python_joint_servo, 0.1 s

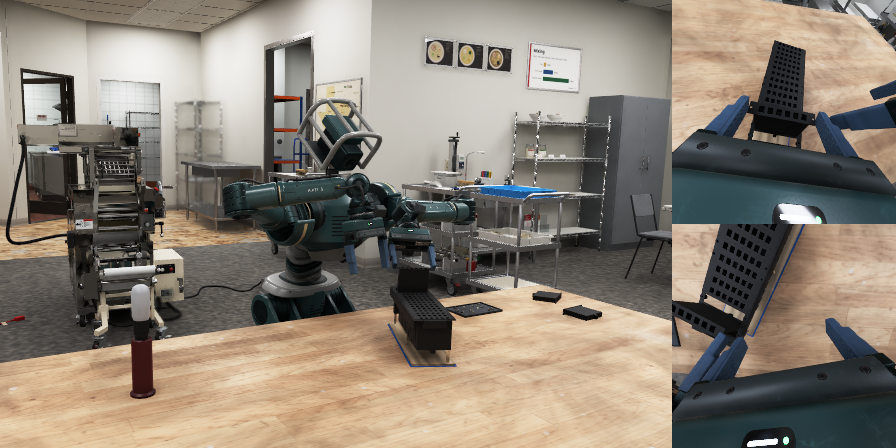R joints 120 62 -103 114 97 -88 52, 444 -271 183, 25 0 -97, 0 -100 0, 110. L joints 92 11 -87 105 43 -60 -112, 490 -146 179, 63 -56 -54, -65 -76 5, 93. Torso joints 250. Base. Camera 1446 -1393 502, -70 70 -14, 70 71 2
right.servo_j([2.089, 1.077, -1.790, 1.993, 1.688, -1.531, 0.900])
right.gripper.move(0.110)
left.servo_j([1.612, 0.199, -1.526, 1.825, 0.759, -1.043, -1.959])
left.gripper.move(0.093)
torso.move(0.250)
base.move(0.000, 0.000, 0.000)

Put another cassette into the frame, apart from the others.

left.servo_j([1.607, 0.194, -1.543, 1.840, 0.711, -1.057, -1.944])
left.gripper.move(0.080)
